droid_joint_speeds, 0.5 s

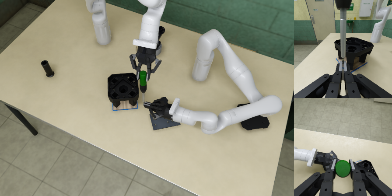R joints 42 31 -39 69 49 74 107, 443 146 1123, 52 10 -85, 18 -98 -1, 31. L joints -64 105 -87 110 36 47 74, 448 175 890, -1 -97 -23, -100 1 0, 2. Camera 1017 433 1987, -47 -22 -85, -43 90 1

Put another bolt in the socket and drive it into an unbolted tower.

[0.00, 0.00, 0.00, 0.00, 0.00, 0.00, 0.00, 1.00, 0.01, -0.01, 0.00, 0.01, 0.00, -0.02, -0.01, 1.00]
